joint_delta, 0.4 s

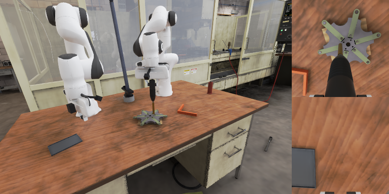R joints -30 -5 25 152 4 33 -119, 482 -400 171, 0 0 -100, 94 34 0, 13. L joints 17 1 26 131 -1 48 -182, 436 7 249, 1 0 -100, -72 -69 0, 36. Camera 1143 -393 473, -84 42 -35, 47 88 -6

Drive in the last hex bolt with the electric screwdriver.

R500500500500500500501500 L498466497538519494482490
